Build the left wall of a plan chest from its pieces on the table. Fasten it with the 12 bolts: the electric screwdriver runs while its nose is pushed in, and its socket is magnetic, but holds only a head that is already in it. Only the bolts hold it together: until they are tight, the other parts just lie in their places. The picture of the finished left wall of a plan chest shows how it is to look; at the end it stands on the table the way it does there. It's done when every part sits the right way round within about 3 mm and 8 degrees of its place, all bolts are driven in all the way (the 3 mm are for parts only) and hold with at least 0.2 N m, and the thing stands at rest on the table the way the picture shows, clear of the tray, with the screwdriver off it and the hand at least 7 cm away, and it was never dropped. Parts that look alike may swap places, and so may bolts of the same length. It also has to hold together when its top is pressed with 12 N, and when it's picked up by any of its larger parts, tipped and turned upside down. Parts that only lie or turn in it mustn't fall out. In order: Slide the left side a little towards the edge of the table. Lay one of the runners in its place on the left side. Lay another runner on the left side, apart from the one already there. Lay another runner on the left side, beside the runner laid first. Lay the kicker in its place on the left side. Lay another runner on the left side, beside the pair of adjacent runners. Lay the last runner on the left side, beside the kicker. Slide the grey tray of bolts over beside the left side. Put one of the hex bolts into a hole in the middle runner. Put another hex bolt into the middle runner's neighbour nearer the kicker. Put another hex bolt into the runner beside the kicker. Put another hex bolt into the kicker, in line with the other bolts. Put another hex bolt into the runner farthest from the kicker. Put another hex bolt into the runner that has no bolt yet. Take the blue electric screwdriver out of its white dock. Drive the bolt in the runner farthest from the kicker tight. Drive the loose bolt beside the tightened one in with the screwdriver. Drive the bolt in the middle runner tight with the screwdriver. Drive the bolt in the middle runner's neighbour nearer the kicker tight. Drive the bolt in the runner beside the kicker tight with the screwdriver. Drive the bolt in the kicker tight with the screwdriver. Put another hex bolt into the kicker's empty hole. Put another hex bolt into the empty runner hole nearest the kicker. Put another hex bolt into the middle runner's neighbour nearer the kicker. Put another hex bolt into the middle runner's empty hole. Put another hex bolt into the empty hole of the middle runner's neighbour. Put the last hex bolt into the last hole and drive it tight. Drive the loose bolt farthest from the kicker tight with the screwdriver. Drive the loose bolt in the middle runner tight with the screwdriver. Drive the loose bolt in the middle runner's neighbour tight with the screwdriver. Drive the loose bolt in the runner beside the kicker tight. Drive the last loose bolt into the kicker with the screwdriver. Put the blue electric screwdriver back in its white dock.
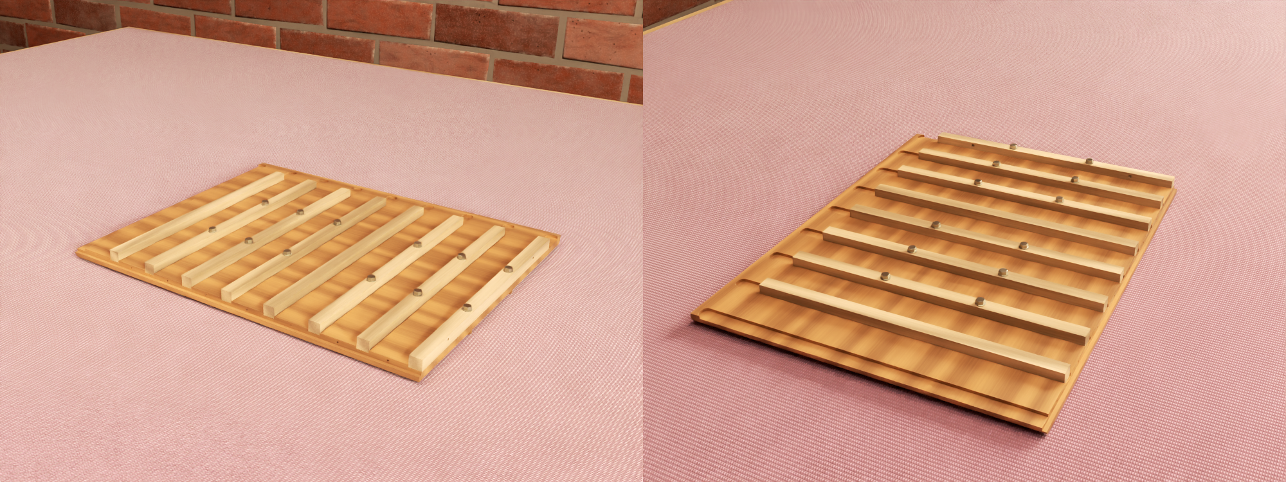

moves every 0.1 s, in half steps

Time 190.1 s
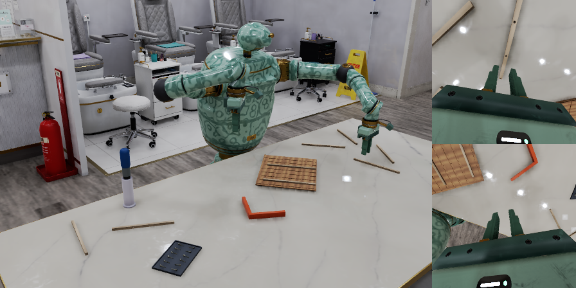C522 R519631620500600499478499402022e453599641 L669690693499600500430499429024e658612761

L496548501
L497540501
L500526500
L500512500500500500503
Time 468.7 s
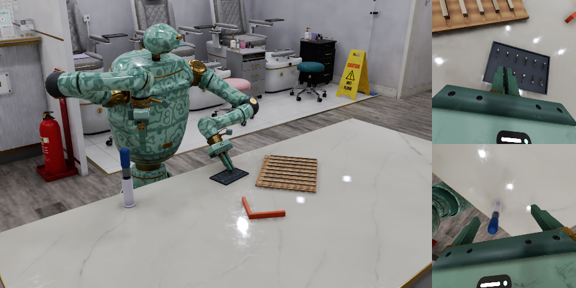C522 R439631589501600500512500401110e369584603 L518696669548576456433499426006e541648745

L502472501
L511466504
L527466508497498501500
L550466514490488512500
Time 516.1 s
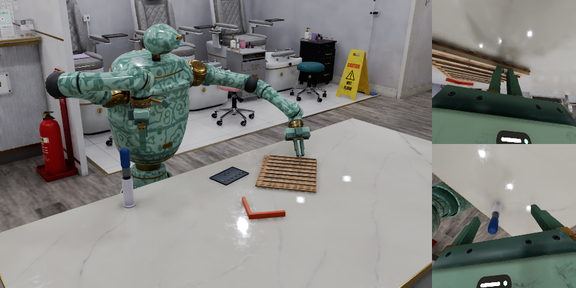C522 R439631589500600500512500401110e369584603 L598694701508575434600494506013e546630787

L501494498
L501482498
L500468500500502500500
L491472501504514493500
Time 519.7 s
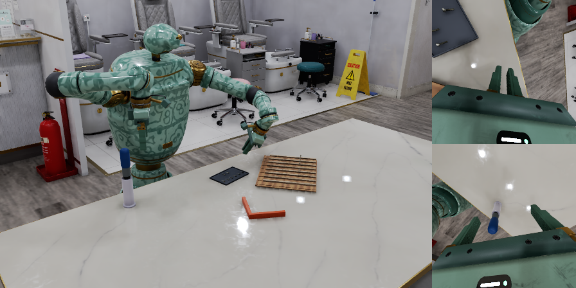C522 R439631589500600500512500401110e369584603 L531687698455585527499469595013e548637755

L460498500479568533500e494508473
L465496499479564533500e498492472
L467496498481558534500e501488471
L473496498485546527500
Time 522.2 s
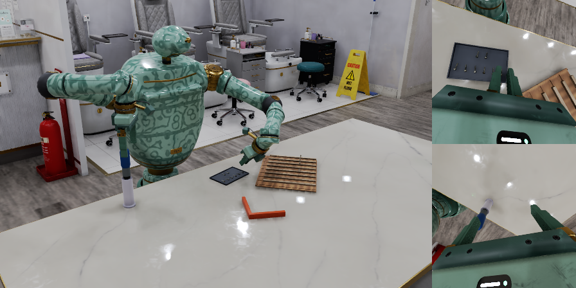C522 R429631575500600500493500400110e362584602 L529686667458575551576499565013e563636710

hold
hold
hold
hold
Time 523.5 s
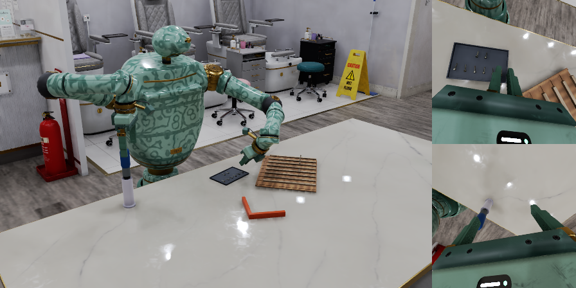C522 R429631575500600500494500400110e362584602 L529687667458575551576499565013e563636710

L499524502
L499524504497500501500
L499518504
hold
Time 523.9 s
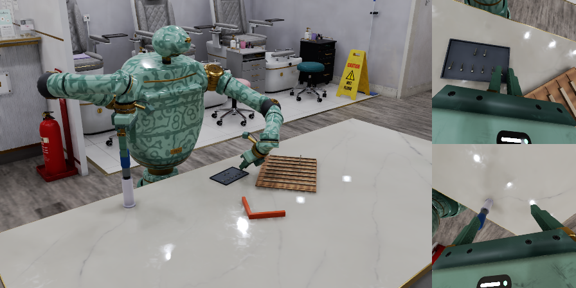C522 R429631575500600500494500400110e362584602 L529692667457575550576500565013e562640711

L500502500
hold
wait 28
L499500502500498500500
L497506503
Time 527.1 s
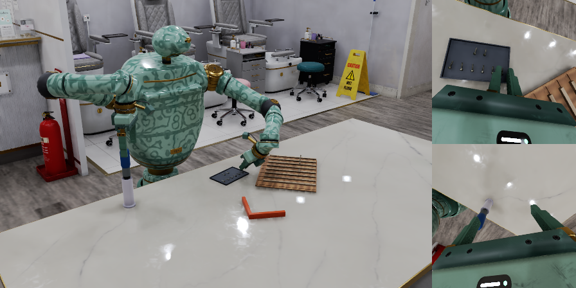C522 R429631575500600500494500400110e362584602 L529692667457575550576500566013e562640711

L494514506500496500500
L492518504
L495516503
L497508501
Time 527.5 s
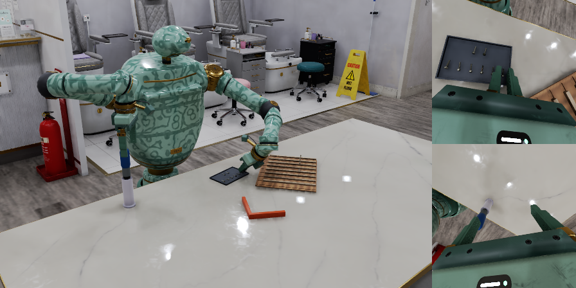C522 R429631575500600500494500400110e362584602 L528696668456575549574500567013e561643712

L500504500500502500496
L501502498501512498500
L499500497501518498500
L499500497498514499506
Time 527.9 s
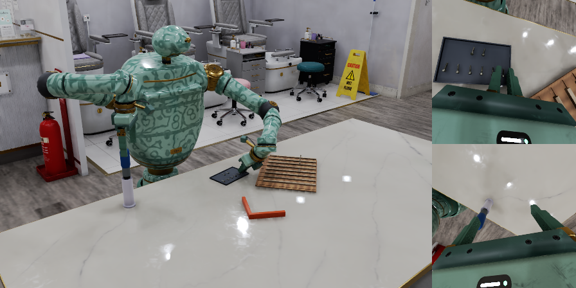C522 R429631575500600500494500400110e362584602 L528696668460575553579499561014e560642709

L499502497
L501504498
L501506498
hold
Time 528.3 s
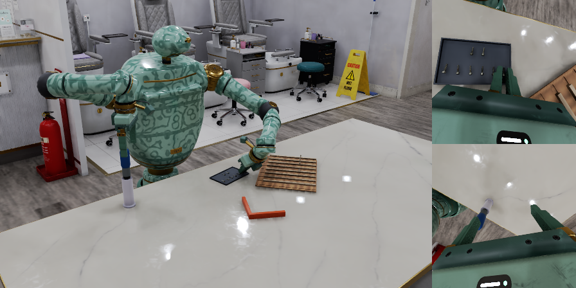C522 R429631575500600500494500400110e362584602 L528697667461576553580500559009e560643709

L499502502500500500491
hold
hold
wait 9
L499500502
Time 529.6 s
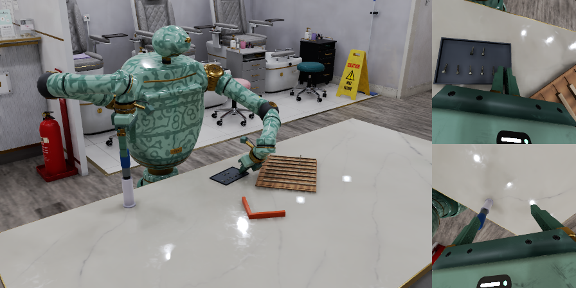C522 R429631575500600500494500400110e362584602 L528697667461576553580500559006e560643709

L497494501
L497486501
L498472499
L505464497
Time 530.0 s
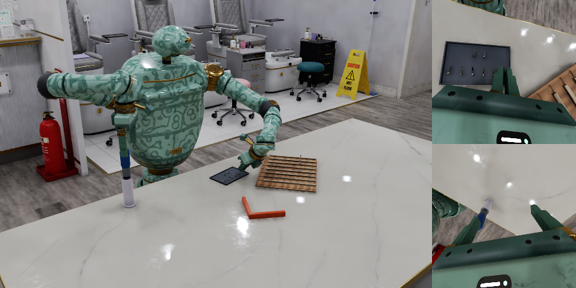C522 R429631575500600500494500400110e362584602 L528693667461576553581500559006e561641709

L520460498500498500500e516458497
L533462496503486490500
L542466494507464477500
L544478493513442466500
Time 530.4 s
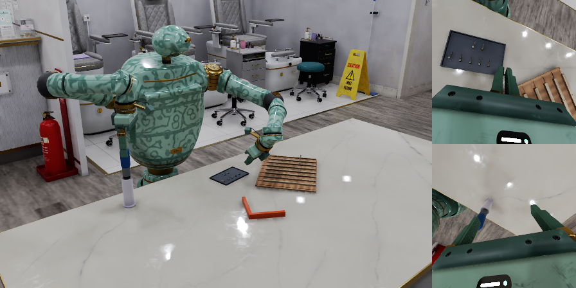C522 R429631575500600500494500400110e362584602 L535685666461578548567488573006e565632710

L541490490515426459500
L539500489516414455500
L539500489516408457500e516486535
L538500491516406461500
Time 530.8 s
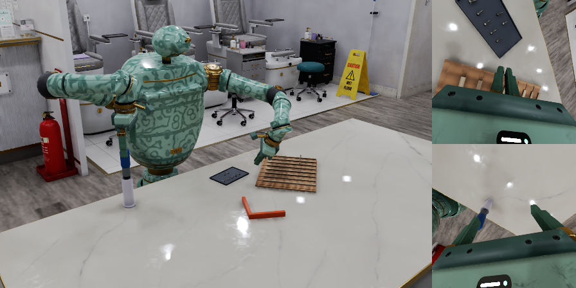C522 R429631575500600500493500400110e362584602 L544685663461586532501465594006e569627716

L536502492517404467500
L537502491517404472500
L537500489516402476500
L537500489516400482500
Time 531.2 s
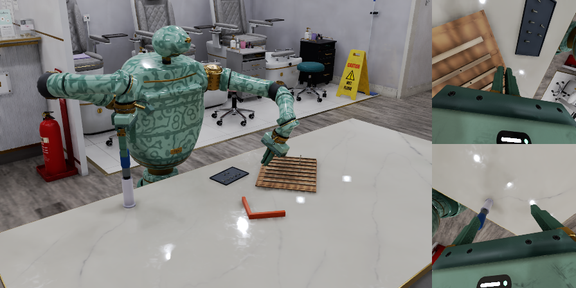C522 R429631575500600500494500400110e362584602 L552686660461591515432461562006e571623723

L538498487515398486500
L538500487516398490500
L538500487514398496500
L539500489513398500500
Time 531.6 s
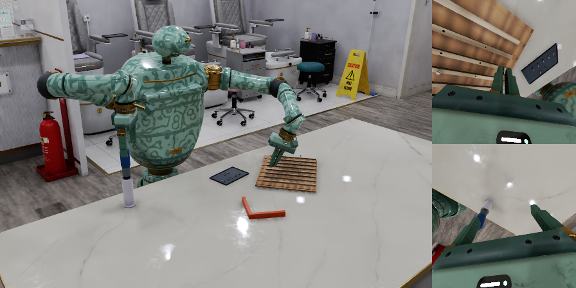C522 R429631575500600500494500400110e362584602 L560686657463593495408462491006e573620730

L540500492513398506500
L538498491513398512500e504488528
L537498489512398516500
L537498489512400521500
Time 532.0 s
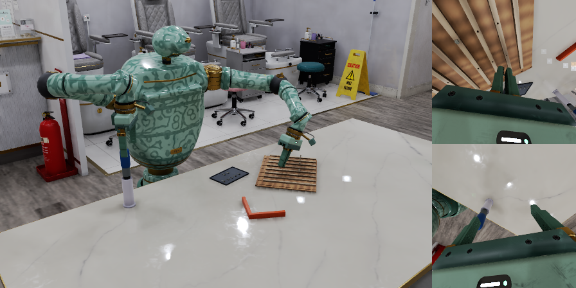C522 R429631575500600500494500400110e362584602 L569686654465590476446459427006e574618736

L539498489511402524500
L539498489511402531500
L540498487509402537500
L540498487510404541500e500496515
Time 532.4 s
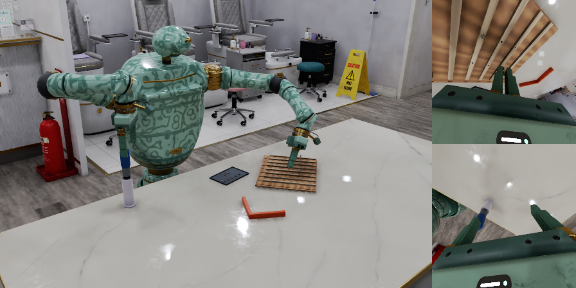C522 R429631575500600500494500400110e362584602 L578686652467585458520463409006e574618740

L540498492510408543500
L540496494508412547500
L535498494506420548500
L530506493504436539500
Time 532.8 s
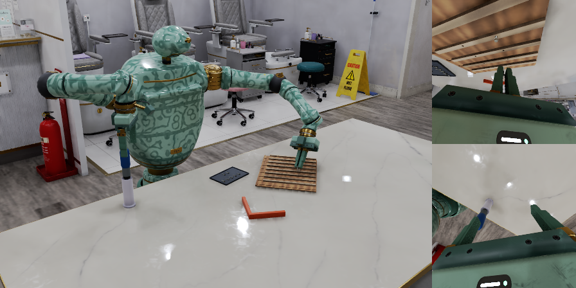C522 R429631575500600500494500400110e362584602 L587686650470577443579487441006e573618743

L516520495503460524500
L504526499500482513500
L502516501
L500506500
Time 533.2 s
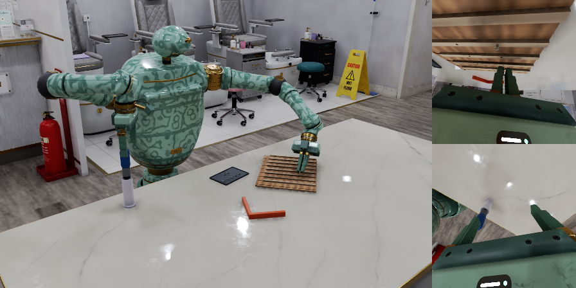C522 R429631575500600500494500400110e362584602 L588690649471574440587495451006e573621743

L500500500501500498500
hold
hold
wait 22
L495502494
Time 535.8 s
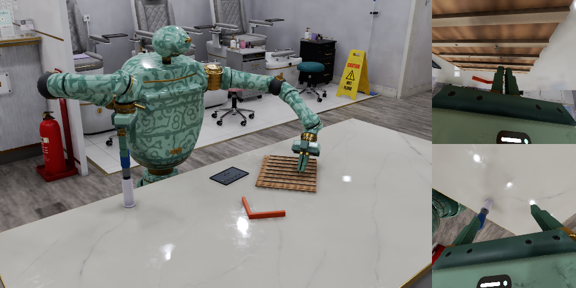C522 R429631575500600500494500400110e362584602 L588690649472575440587494451006e573621742

L490508484497500497500
L490512480497498495500
L490512484497498495500
L492508491499500497500
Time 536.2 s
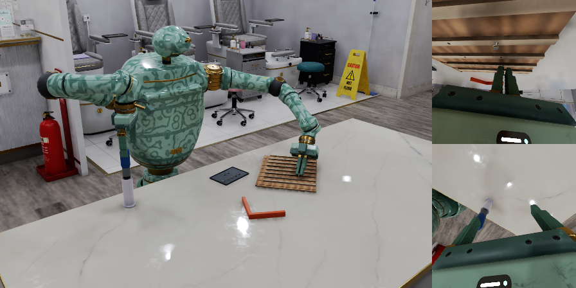C522 R429631575500600500494500400110e362584602 L586692646474575439587491452006e573622741

L497504497
L500502500
hold
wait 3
L499502502
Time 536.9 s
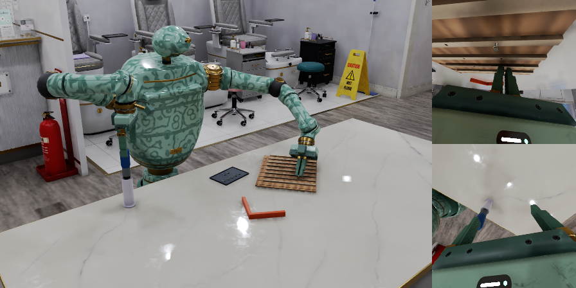C522 R429631575500600500494500400110e362584602 L586693645474574438587491452006e573623740

L499504502
L499506502
hold
hold
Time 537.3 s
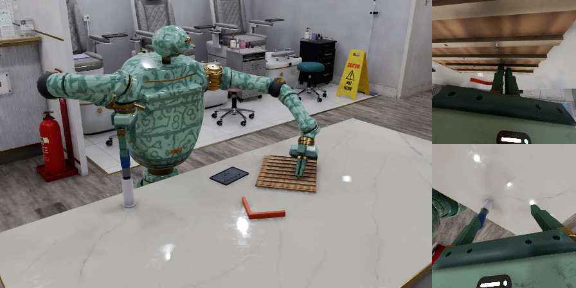C522 R429631575501600500494500400110e362584602 L586693645474574438587490452006e573623740

hold
hold
hold
hold
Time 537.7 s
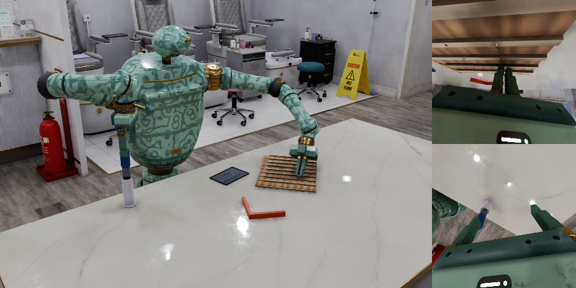C522 R429631575500600500494500400110e362584602 L586693645474574438587491452006e573623740

L499504502
L499500502
L499498502
L499496502
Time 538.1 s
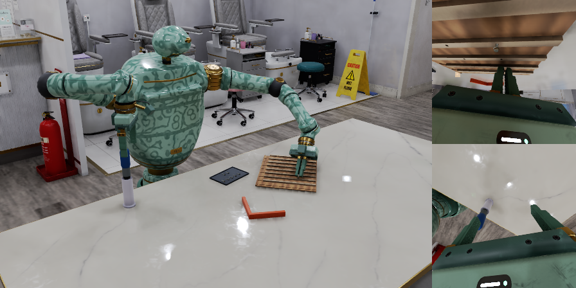C522 R429631575500600500494500400110e362584602 L586693646474575439587491452006e573623740

hold
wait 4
L499500502
L501502503
hold
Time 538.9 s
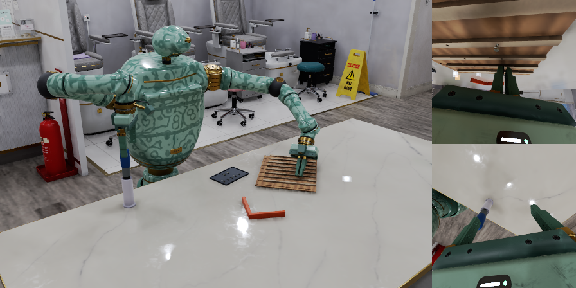C522 R429631575500600500494500400110e362584602 L586693646474575439587491452006e573623740

L500502500
L498504499
L498506499
hold
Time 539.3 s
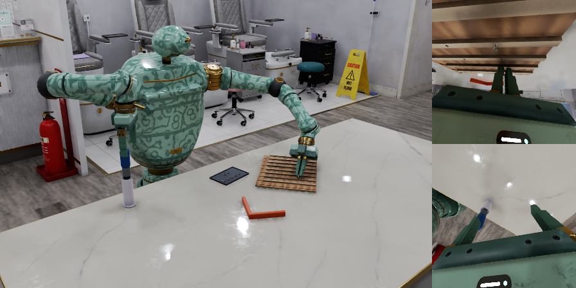C522 R429631575500600500494500400110e362584602 L586693646474574438587491452006e573623740

hold
hold
hold
hold
hold
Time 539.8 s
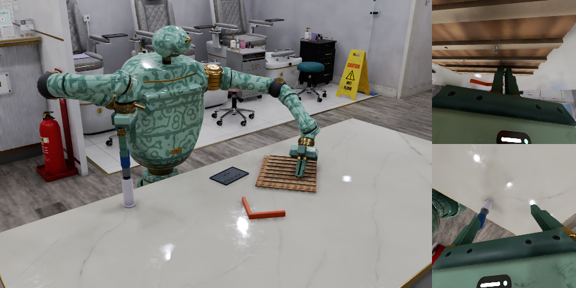C522 R429631575500600500494500400110e362584602 L586694646474575439587491452006e573623740

hold
L499500502
L499502502
hold
L499500502500500500514
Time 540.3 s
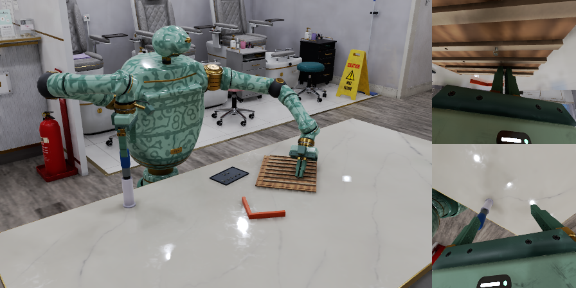C522 R429631575500600500494500400110e362584602 L586694646474575439587491452006e573623740

L499500502500500500507
hold
hold
L500496500
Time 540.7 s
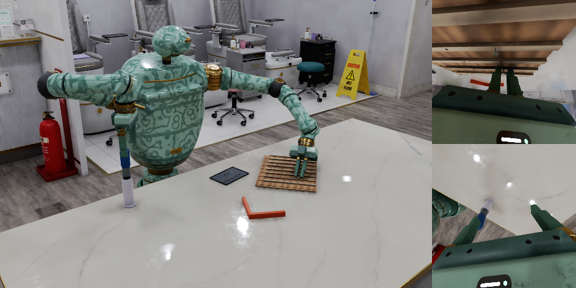C522 R429631575500600500494500400110e362584602 L586694646474575439587491452013e573623740

L500492500e501490498
L500482500
L499468502
L494472505500510494500
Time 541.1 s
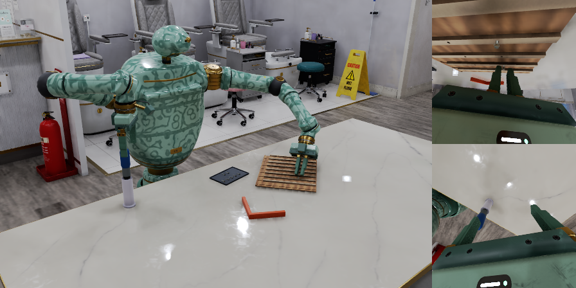C522 R429631575500600500494500400110e362584602 L586691646474575439587491452013e573621741

L489484503500526481500
L476496503497546470500
L466500508496566459500
L460500513496580453500
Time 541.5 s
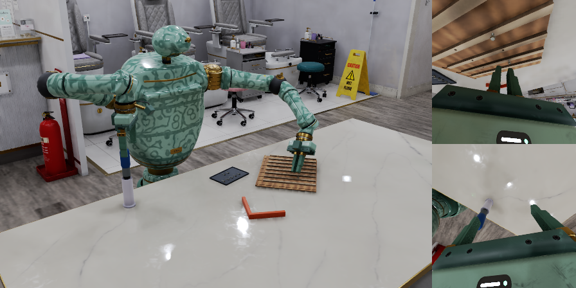C522 R429631575500600500494500400110e362584602 L581689647472579446563473427013e573620741

L457498511494588454500e502492488
L455500511492590458500
L455500511493592462500
L455498509491592468500
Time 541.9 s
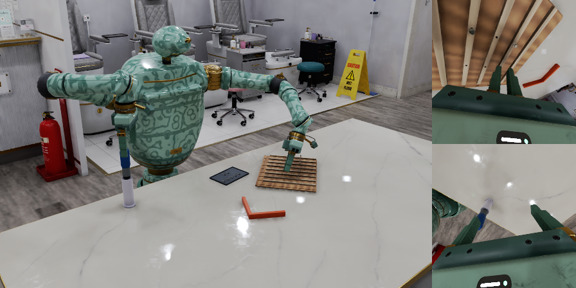C522 R429631575500600500493500400110e362584602 L572689649468587462492458410013e574619738

L455498511490594472500
L456498513491596476500e500498475
L457498511490596480500
L457500510488598484500
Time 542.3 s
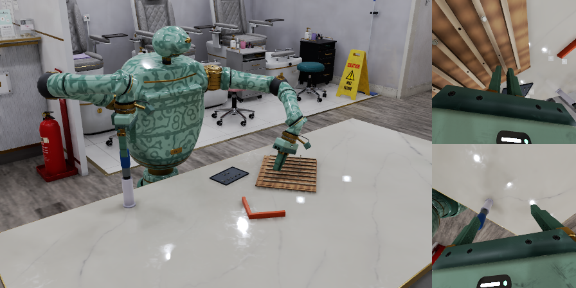C522 R429631575500600500493500400110e362584602 L562689652464591480428459444013e573619733

L457500511487598489500
L457500511487598494500
L457498511486598498500
L457496511485598502500
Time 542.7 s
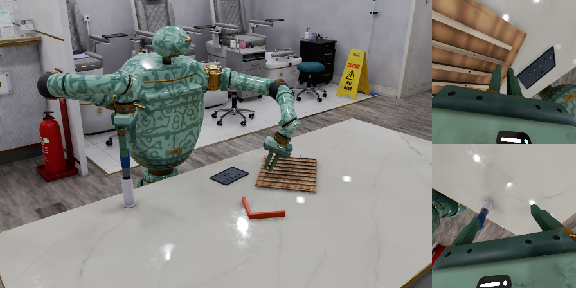C522 R429631575500600500494500400110e362584602 L552689654461592498408462513013e572622726

L457496511485598508500
L457494511486598512500e489508463
L457494511484596516500
L457496511483594522500
